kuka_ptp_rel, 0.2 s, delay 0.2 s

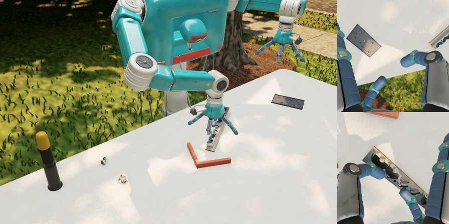R joints 62 36 -81 100 67 -77 -43, 395 -123 59, 1 0 -100, -52 85 0, 37, tips 0 -25 111, 93 0 111, 0 26 112, -96 0 108. L joints 58 66 -47 123 -92 100 6, 377 270 264, 0 0 -100, 48 -88 0, 37, tips 0 25 111, 95 0 110, 0 -25 111, -96 0 109. Torso joints 496. Base. Camera 1056 -825 734, -68 50 -53, 59 81 0

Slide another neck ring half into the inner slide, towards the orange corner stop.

R: PTP_REL {A1 -0.48, A2 2.48, A3 0.04, A4 2.44, A5 -0.04, A6 0.12, A7 -0.37}
L: PTP_REL {A1 -0.04, A2 0.05, A3 0.02, A4 -0.01, A5 0.00, A6 -0.04, A7 -0.06}
L: GRIP(36.7)
